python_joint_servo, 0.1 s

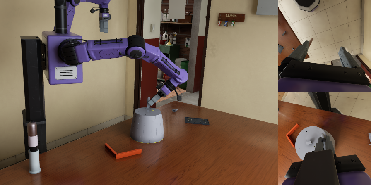R joints 104 27 35 62 116 117 1, 484 -251 173, -66 24 -71, 46 88 -13, 11. L joints 169 -10 -41 93 47 -104 -8, 405 427 522, 0 0 -100, 0 100 0, 94. Torso joints 790. Base. Camera -165 -1579 619, 38 89 -26, 92 -39 4
right.servo_j([1.817, 0.465, 0.608, 1.074, 2.017, 2.036, 0.022])
right.gripper.move(0.011)
left.servo_j([2.955, -0.181, -0.713, 1.616, 0.827, -1.820, -0.140])
left.gripper.move(0.094)
torso.move(0.790)
base.move(0.000, 0.000, 0.000)

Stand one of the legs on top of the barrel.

right.servo_j([1.812, 0.461, 0.607, 1.068, 2.016, 2.045, 0.016])
right.gripper.move(0.009)
base.move(0.000, 0.000, 0.001)
